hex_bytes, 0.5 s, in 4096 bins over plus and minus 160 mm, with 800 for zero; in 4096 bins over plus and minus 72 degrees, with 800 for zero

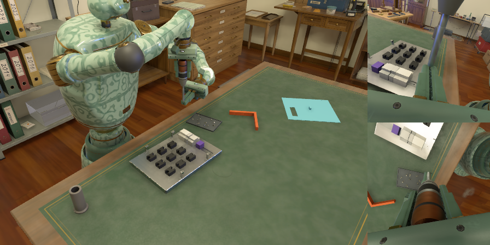R -7 496 1073, 0 100 0, -99 0 10, 38. L 0 634 1084, -52 19 -83, -85 0 53, 2. Base. Camera 775, 0 57 82, 100 1 0

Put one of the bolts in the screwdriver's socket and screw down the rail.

7FE8027FB800800800BF97EA8037DA8037F980AD90800800800
